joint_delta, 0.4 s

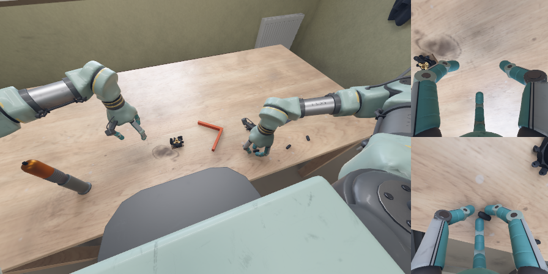R joints 84 71 -111 132 -134 85 -42, 325 -333 775, 0 0 -100, -16 -99 0, 22, tips 0 -19 147, 17 10 146, -16 9 146. L joints 89 29 -95 92 -122 101 131, 527 133 858, -1 0 -100, -16 99 0, 83, tips 0 50 147, 43 -25 146, -43 -25 146. Torso joints 310. Base. Camera 93 -25 1334, 54 -19 -82, -33 -94 0

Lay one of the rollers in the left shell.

R501501501501500502500495t500506500i496497500m504498500 L500500500500500500500501i500500500m500500500 B500500500
